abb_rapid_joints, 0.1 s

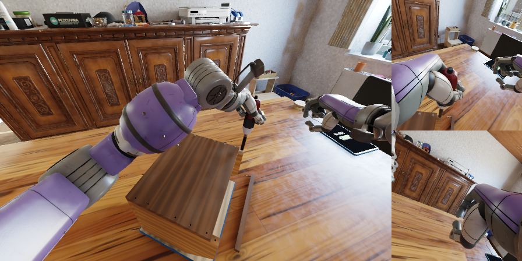R joints 28 62 12 121 49 -51 27, 540 -350 302, 52 13 -85, 85 0 52, 2, tips 18 34 107, 18 59 108, 6 43 74, -10 41 66. L joints 91 5 -55 95 46 -71 79, 520 -199 325, -15 -68 -72, -98 17 4, 0, tips 15 -41 123, 23 -49 125, 6 -45 120, -11 -43 54. Torso joints 432. Base. Head -3 38. Camera 172 -4 567, 78 -4 -62, -5 -100 0
T_ROB_R: MoveAbsJ [28.4,61.7,12.2,120.7,49.5,-50.6,27.5], vmax, fine, tool0;
T_ROB_R: g_MoveTo 1.9;
T_ROB_R: Set_thumb [17.5,34.5,106.6];
T_ROB_R: Set_index [18.1,59.3,108.1];
T_ROB_R: Set_middle [6.3,43.3,74.2];
T_ROB_R: Set_ring [-10.0,40.5,66.0];
T_ROB_L: MoveAbsJ [91.1,5.2,-55.3,95.1,46.2,-71.2,78.8], vmax, fine, tool0;
T_ROB_L: g_MoveTo 0.0;
T_ROB_L: Set_thumb [15.3,-40.7,122.6];
T_ROB_L: Set_index [23.2,-49.2,125.4];
T_ROB_L: Set_middle [5.6,-44.8,120.0];
T_ROB_L: Set_ring [-10.8,-43.4,54.5];
Set_torso [431.8];
Set_base [0.0,0.0,0.0];
Set_head [-2.7,38.3];

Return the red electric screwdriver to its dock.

T_ROB_R: MoveAbsJ [28.3,61.6,12.3,120.7,49.4,-50.6,27.5], vmax, fine, tool0;
T_ROB_R: Set_thumb [17.6,34.0,106.6];
T_ROB_R: Set_index [18.0,58.9,108.1];
T_ROB_R: Set_middle [6.3,43.4,74.3];
T_ROB_R: Set_ring [-10.0,40.5,66.1];
T_ROB_L: MoveAbsJ [91.6,5.1,-55.1,95.3,46.4,-71.9,79.0], vmax, fine, tool0;
T_ROB_L: Set_thumb [11.3,-67.7,109.6];
T_ROB_L: Set_index [19.2,-35.5,119.5];
T_ROB_L: Set_middle [3.7,-30.6,107.1];
T_ROB_L: Set_ring [-10.4,-43.8,55.9];
Set_base [0.0,0.1,0.0];
